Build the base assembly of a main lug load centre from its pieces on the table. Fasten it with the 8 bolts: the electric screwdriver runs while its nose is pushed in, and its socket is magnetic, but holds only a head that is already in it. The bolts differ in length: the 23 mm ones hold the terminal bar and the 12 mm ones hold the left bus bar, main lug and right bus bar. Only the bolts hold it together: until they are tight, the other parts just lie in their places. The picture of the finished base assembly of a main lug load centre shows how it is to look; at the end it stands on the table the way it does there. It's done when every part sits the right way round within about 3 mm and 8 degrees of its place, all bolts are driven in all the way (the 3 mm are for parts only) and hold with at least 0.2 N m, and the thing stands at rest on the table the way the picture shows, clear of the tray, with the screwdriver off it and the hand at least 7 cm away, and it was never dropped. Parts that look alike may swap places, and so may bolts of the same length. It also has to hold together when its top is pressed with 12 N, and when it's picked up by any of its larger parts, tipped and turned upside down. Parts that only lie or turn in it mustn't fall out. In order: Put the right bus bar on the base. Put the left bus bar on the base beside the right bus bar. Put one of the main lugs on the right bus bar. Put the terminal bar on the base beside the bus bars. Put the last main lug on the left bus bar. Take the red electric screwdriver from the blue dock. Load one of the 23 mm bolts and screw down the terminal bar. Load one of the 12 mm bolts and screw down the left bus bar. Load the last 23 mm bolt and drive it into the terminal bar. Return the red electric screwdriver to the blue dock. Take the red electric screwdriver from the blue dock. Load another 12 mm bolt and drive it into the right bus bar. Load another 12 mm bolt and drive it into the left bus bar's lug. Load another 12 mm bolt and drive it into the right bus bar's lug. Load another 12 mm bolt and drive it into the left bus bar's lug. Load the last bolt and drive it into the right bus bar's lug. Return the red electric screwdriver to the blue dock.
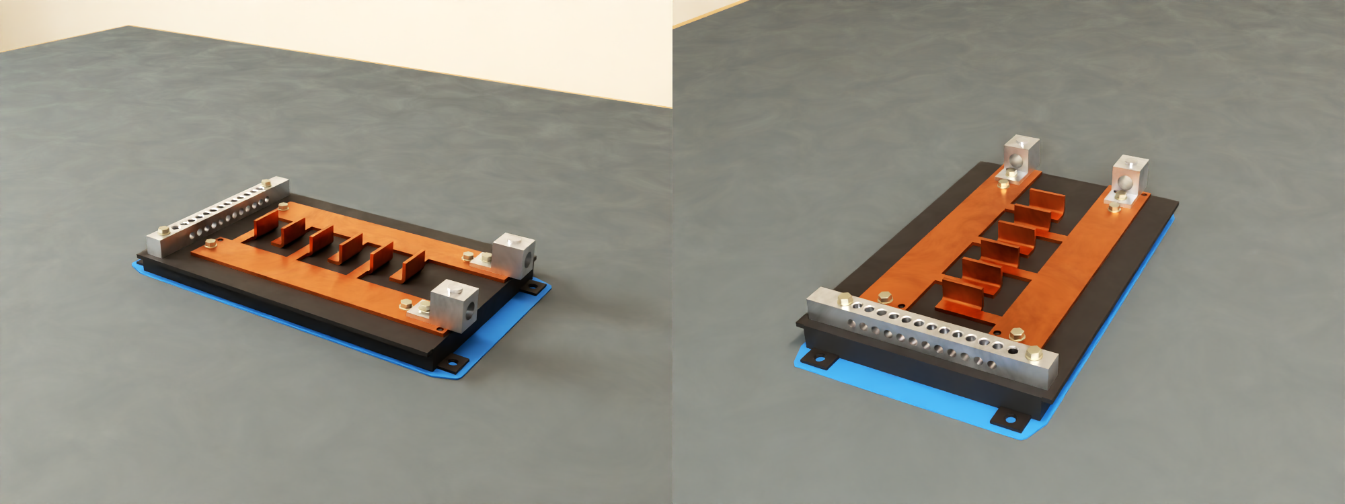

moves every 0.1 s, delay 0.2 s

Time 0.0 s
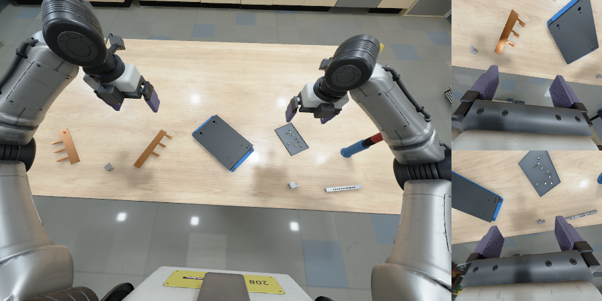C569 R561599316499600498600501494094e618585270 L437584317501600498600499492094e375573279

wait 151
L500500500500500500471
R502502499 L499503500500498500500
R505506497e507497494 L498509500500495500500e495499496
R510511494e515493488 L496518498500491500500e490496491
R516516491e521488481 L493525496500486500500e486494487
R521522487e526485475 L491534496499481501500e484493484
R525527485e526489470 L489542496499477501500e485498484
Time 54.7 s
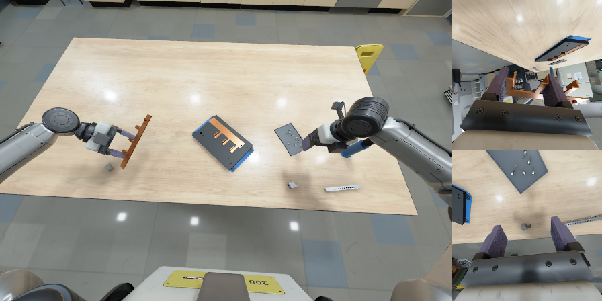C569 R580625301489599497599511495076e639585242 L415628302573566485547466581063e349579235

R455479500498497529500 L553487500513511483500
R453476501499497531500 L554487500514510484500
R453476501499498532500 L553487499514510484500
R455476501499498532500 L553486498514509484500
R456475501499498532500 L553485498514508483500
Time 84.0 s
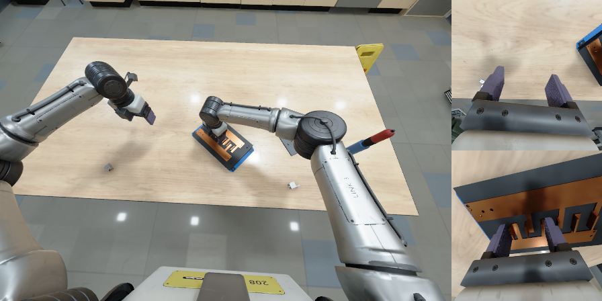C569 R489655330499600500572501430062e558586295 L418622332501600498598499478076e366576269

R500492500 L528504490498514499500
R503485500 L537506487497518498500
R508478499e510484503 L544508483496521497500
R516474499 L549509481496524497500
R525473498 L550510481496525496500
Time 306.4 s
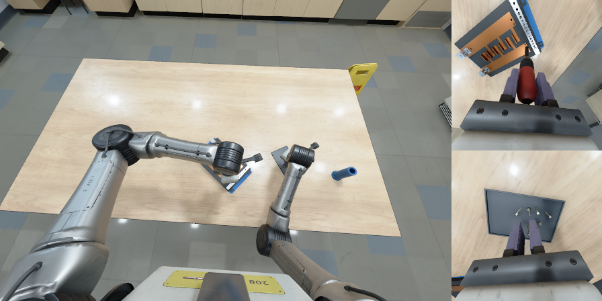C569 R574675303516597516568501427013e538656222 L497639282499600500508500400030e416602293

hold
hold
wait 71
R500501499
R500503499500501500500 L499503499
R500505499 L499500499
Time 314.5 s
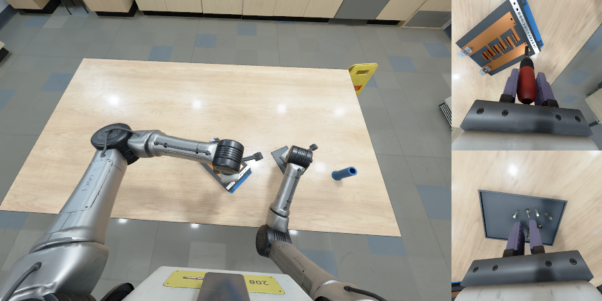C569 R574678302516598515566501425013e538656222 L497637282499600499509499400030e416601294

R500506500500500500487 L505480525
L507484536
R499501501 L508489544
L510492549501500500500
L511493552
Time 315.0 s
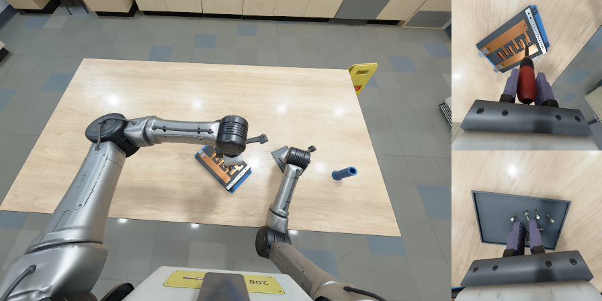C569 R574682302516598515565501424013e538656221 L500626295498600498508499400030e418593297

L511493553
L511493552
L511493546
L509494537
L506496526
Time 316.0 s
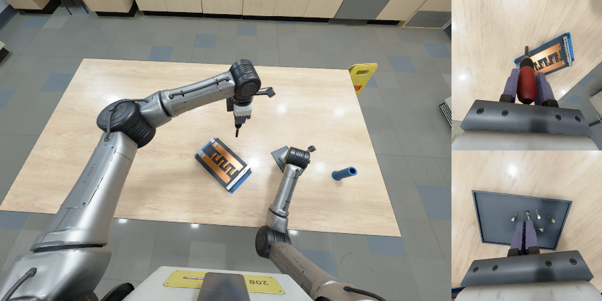C569 R574682302516598515565501424003e537656221 L507621332498600500508500400030e432584301

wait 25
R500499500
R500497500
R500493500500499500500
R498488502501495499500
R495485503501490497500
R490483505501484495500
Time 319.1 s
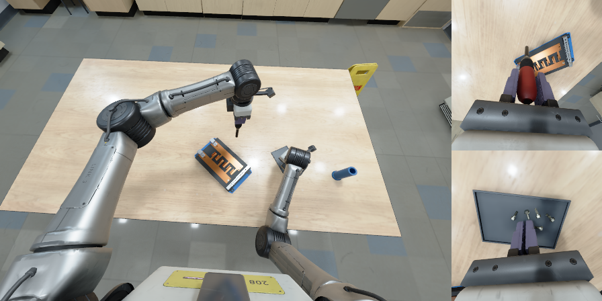C569 R574681302516598515565501424003e537656221 L507621332498600500508500400030e432584301

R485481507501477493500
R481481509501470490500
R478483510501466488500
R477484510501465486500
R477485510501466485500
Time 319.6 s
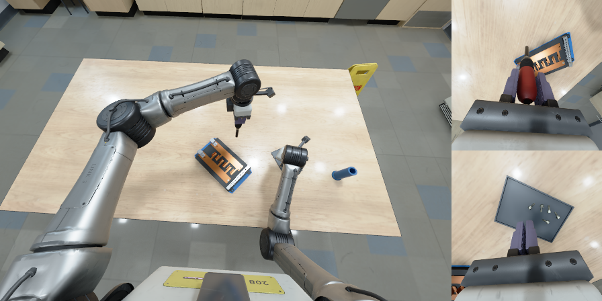C569 R568671306520595523587493451004e542657220 L507621332498600500508500400030e432584301

R477487510500466484500
R477491510500466483500
R477495510500467482500
R476497510499468480500
R477498509498469479500
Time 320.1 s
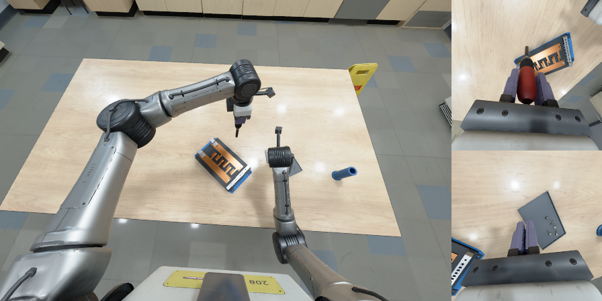C569 R555663312527588539593466512003e554657219 L507621332498600500508500400030e432584301

R477498510498469478500
R478498510498470477500
R477497509498471476500
R477497509497472475500
R477498509497473474500
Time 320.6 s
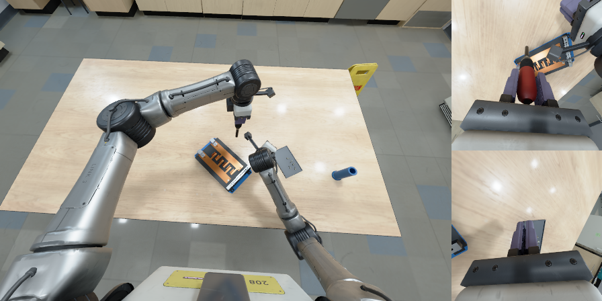C569 R541662318534577555551436558003e566655225 L507621332498600500508500400030e432584301

R476499510497474473500
R476500510497475473500
R476501510496476472500
R476503509496477470500 L500498501
R476507509496478469500 L499492501
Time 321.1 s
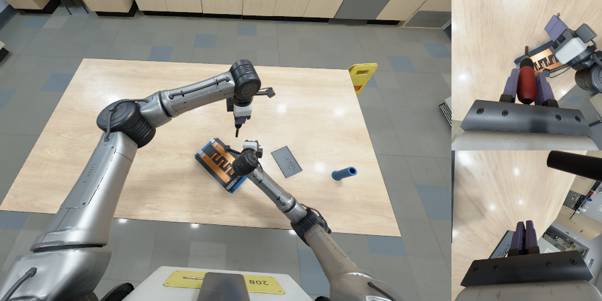C569 R529661323538564567491430571003e572650236 L507621332498600500508500400030e432584301

R475510509496479469500 L499487500
R476512510496480469500 L499487500
R477512510496482469500 L500492501
R481512508496485472500 L500499501
R484510506497488476500 L501506501
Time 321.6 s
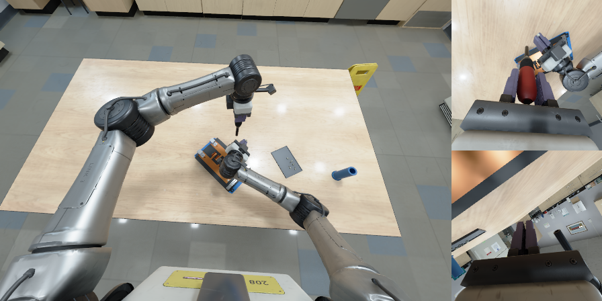C569 R514665328539545580426464556003e569645249 L507617332498600500508500400030e432582301

R488507504498492483500e491494513 L501511500
R492503503498495489500 L501512500e501503500
R496501502499498495500 L501508500
hold
hold
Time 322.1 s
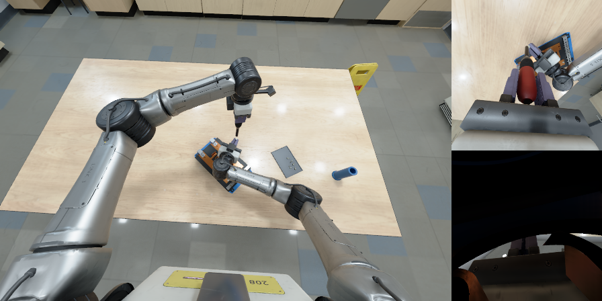C569 R506670330538534586409498542003e564641256 L507620332498600499508500400030e432583301

hold
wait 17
R501499501
R502498502499500500500
R502498503
R501497504499500500500
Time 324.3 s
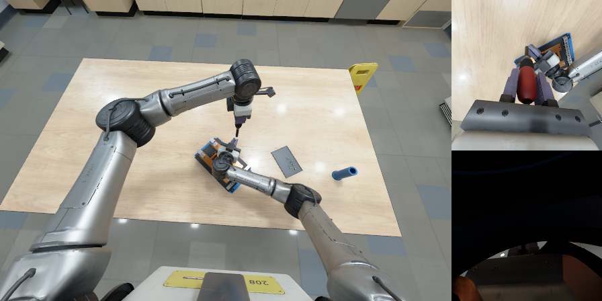C569 R506670331538534586409500541003e564641256 L507621332498600500508500400030e432583301

R501497503
R501496502
R501497501
R501498501
R500498501
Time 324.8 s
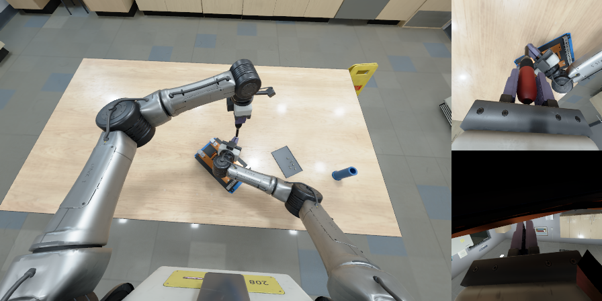C569 R506669332538535586409501541003e564640257 L507621332498600500508500400030e432583301

hold
R499499501500500501500 L500499500500499500500
L500499500500496500500
R498499499 L500499500499492500500
R500499498 L500499500499488500500
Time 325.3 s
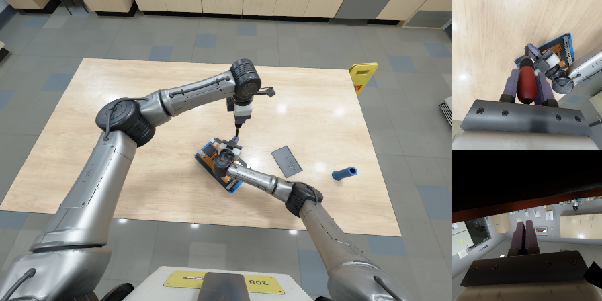C569 R507668332538535585409501541003e564640258 L507621332498600500509500400030e432583301

L501500500500485500500
R503500500 L501500500500484499500
R502499501 L500500501500484500500
L499500501500484500500
R499499501 L499500500500483501500
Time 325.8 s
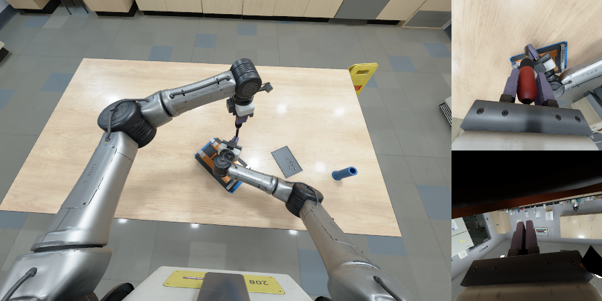C569 R507668332538535585409500541003e565640257 L507621332498600499531499405030e432584301

L500500500500483501500
L500500500500484501500
L500500500500484500500
L500500500500484500500
L500500500500484500500
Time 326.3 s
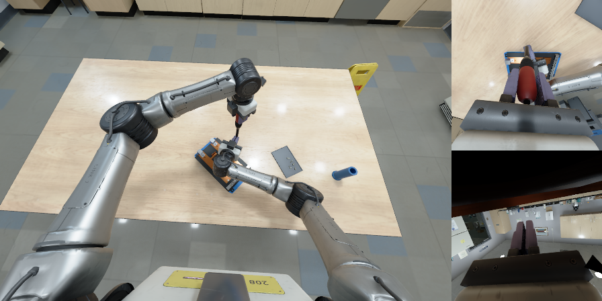C569 R507668332538535585409500541003e565640257 L507621332499600498558499419030e433585300

L500500500500484500500
L500500500500484500500e500499500
L500500500500483500500
L500500500500483501500
L500501500500484501500
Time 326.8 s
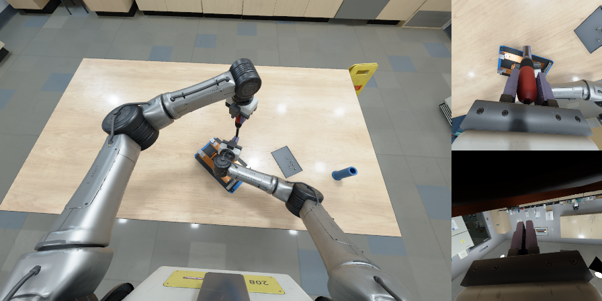C569 R507668332538535585409500541003e565640257 L507621332500600498580499440030e433587300

L500499500500484500500
R500500500 L499499500500485500500
L499499500500491500500
R500499500 L499499500500497500500
hold
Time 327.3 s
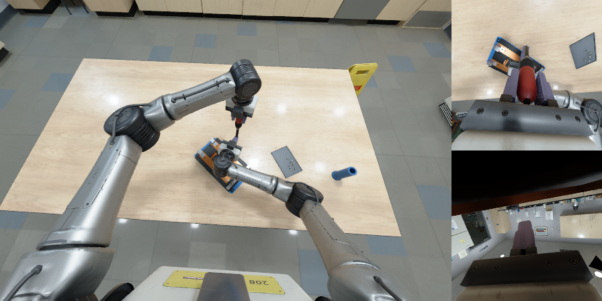C569 R507668332538535586409500541000e565640257 L507621331500600498593499464030e433588300

hold
hold
hold
hold
hold
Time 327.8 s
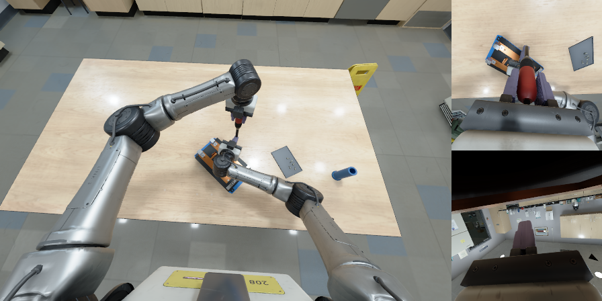C569 R507668332538535585409500541000e565640257 L507621331500600498595499469030e433588300

hold
hold
hold
hold
hold
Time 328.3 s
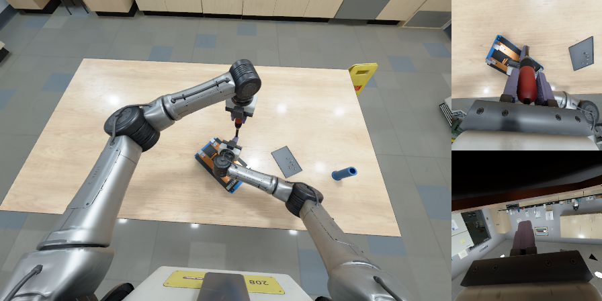C569 R507668332538535585409500541000e565640257 L507621331500600498595499469030e433588300

hold
hold
hold
hold
hold
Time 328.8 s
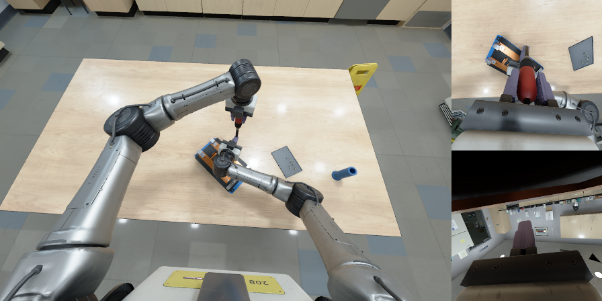C569 R506668332538535585409500541000e565640257 L507621331500600498595499469030e433588300

hold
hold
hold
hold
hold
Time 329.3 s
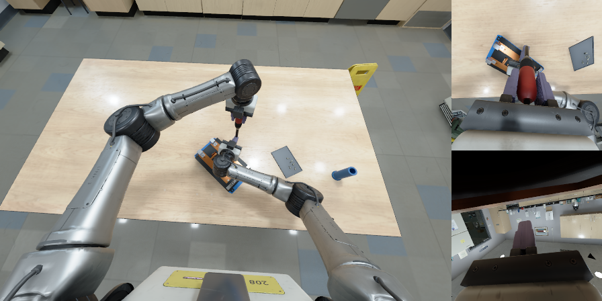C569 R507668332538535585409500541000e565640257 L507621331500600498595499469030e433588300

hold
L500500501
R500500500500500500514
R500500500500500500513
hold
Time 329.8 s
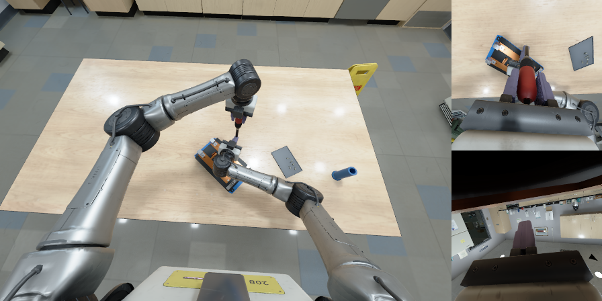C569 R507668332538535585409500541000e565640257 L507621331500600498595499469030e433588300

hold
hold
hold
hold
hold
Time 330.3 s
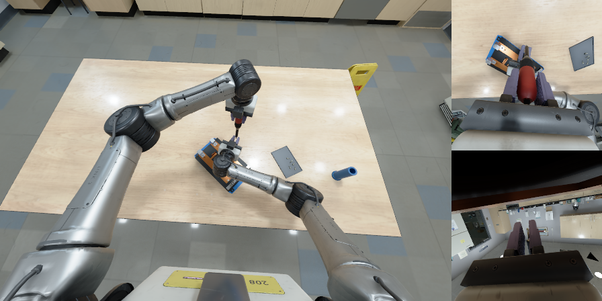C569 R506668332538535585409500541012e565640257 L507622331500600498595499469030e433588300

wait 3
R499500498
R498500494500500500497
R498500490500501502506
R501501487500502506500 L500499499
R508501485500504513500 L502499496500504500500
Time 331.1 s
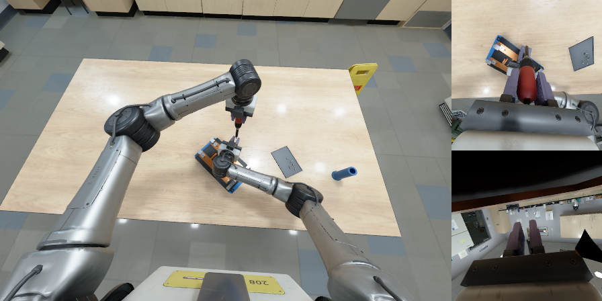C569 R506668331538535585409500541013e564640257 L507621331500600498595499469030e433588300

R516502484500506520500 L504499491500509500500
R525503486500510527500 L507499484500515500500
R530503488500513532500 L509499477500521500500
R532502490499515534500 L511499471500527500500
R533502490498517534500 L512498468500531500500
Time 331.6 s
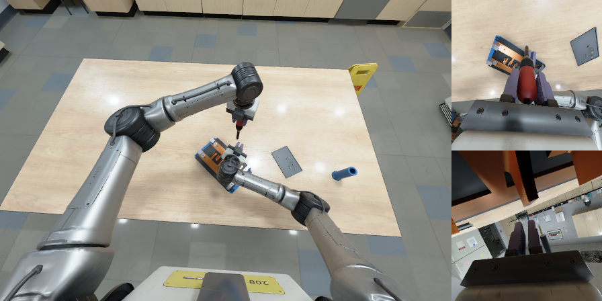C569 R512668324534546582417474549009e572644248 L508621328500600498590499457030e433589300

R534503490498519534500 L512499467500533500500e505497501
R535504491497520533500 L512499467500533500500
R534504491495521532500 L513499466499532500500
R534502492494522530500 L513501465497531501500
R534502490493524529500 L512504471498527500500
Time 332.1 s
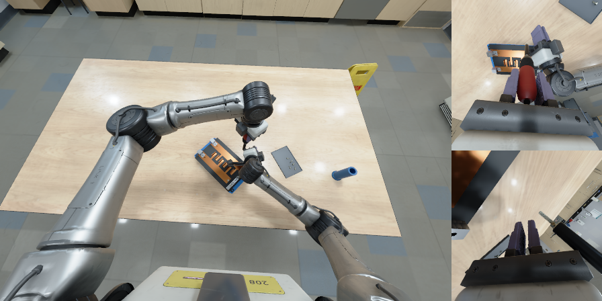C569 R530669318522568570466438571009e584648232 L514621312499600501554501416030e435588300

R535502490492525529500 L509508476498522500500
R533503490491526527500 L505511484497515501500
R533502490490527526500 L503511491500508500500
R533502490489528524500 L501509496500503500500
R534502489488528523500 L500507499500501500500
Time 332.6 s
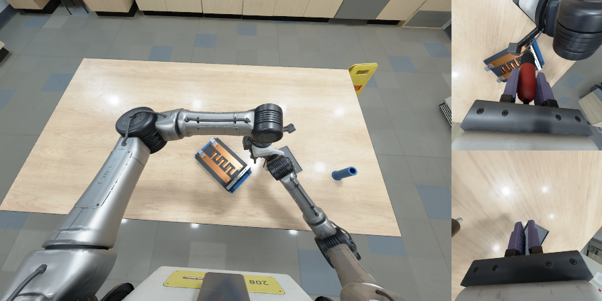C569 R547670314509583555526445579009e590649219 L520623299498600499514499401029e440590299

R533503488487528521500 L500504501
R531503489488527518500
R525504491489522514500
R519506494491516510500
R512506497495510506500
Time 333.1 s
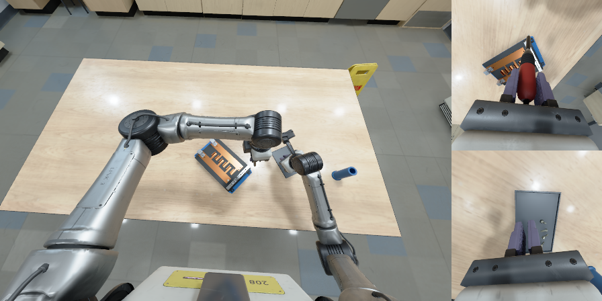C569 R566672307494594535580483558009e588651212 L520628297498600499509499400029e440592299

R506505499497506503500
R502503499
hold
hold
hold
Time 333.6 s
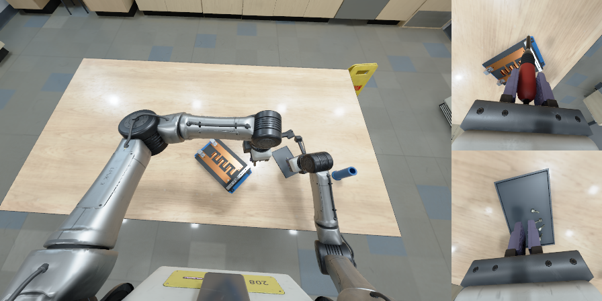C569 R574675304488596526592501539009e587651211 L520628297498600499509499400029e440592299

hold
hold
hold
hold
hold
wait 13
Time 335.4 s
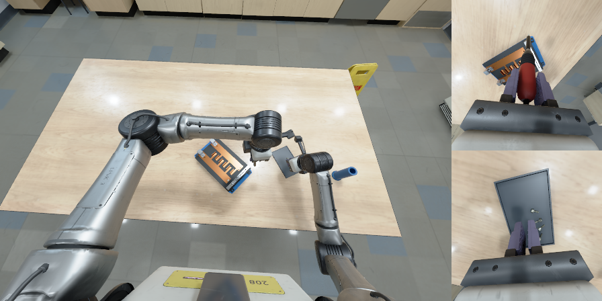C569 R574675304488596526592501539009e587651211 L520628297498600499509499400029e440592299

hold
hold
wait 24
L499499500
L498499500
L496500500
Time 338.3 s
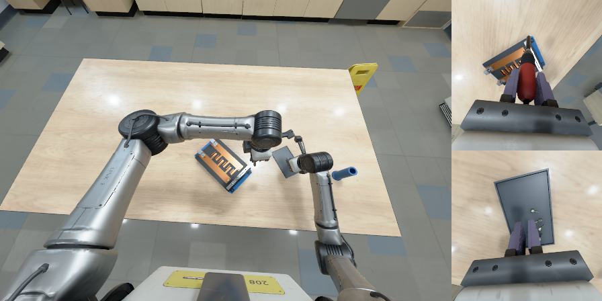C569 R574675304488596526592501539009e587651211 L520628297498600499509499400029e440592299

L495501499
L494501499
L493500499
L492501500
L492501500
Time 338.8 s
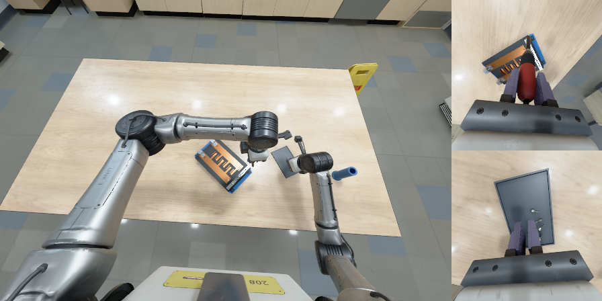C569 R574675304488596526592501539009e587651211 L518628297498600499509499400029e437592299

L492500499
L493500498
L493501498
L494501499
L496501500
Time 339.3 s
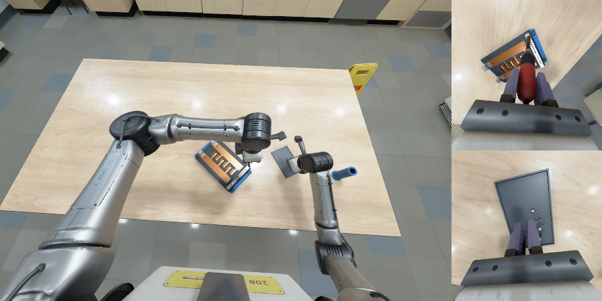C569 R574675304488596526592501539009e587651211 L514629296498600499509499400029e433593298

L497502500
L498503500
L499502500
L500501500
L501501500
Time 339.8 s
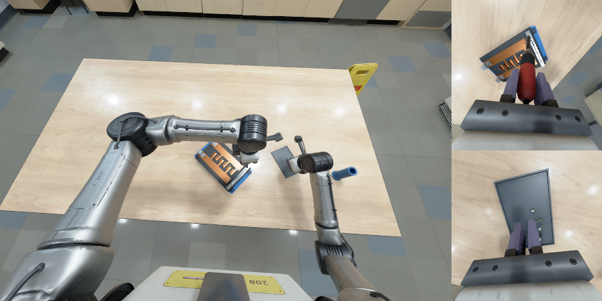C569 R574675304488596526592501539009e587651211 L512630296498600499509499400029e431594298

hold
hold
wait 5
L500504500
L500509500
L500511500
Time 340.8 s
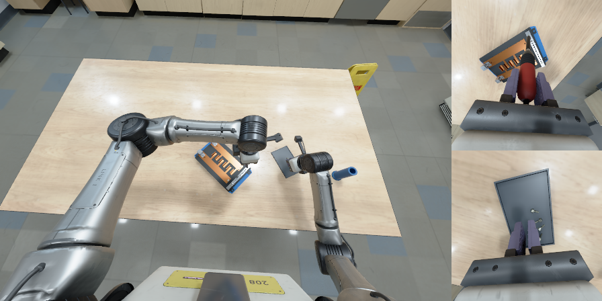C569 R574675304488596526592501539009e587651211 L512631296498600499509500400029e431594298

R500500500 L499511500
L499510499
hold
L498505499
hold
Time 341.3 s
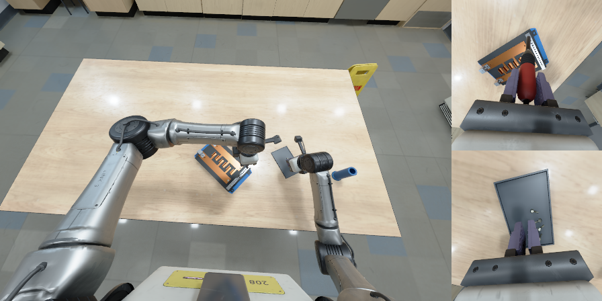C569 R574675305488596526592501539009e587651211 L512635296499600499509499400029e431596297

hold
L497505498
L497505498
hold
L499505499
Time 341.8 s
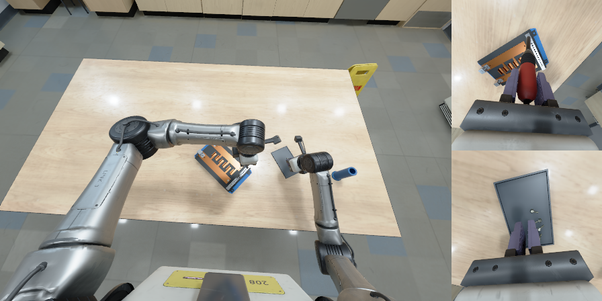C569 R574675305488596526592501539009e587651211 L512635296499600500509500400030e431597297

L499506499
hold
hold
hold
hold
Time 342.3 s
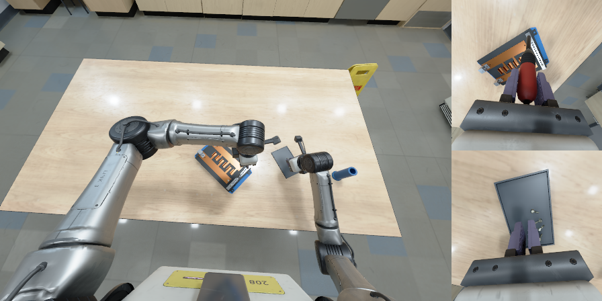C569 R574675305488596526592501539009e587651211 L512635296498600500509500400030e431597297

hold
L500506498
hold
L500506499
hold
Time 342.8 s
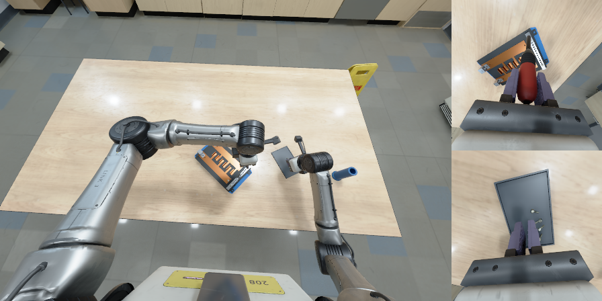C569 R574675305488596526592501539009e587651211 L512635296498600500509500400030e431597297

hold
hold
L498506498
hold
hold
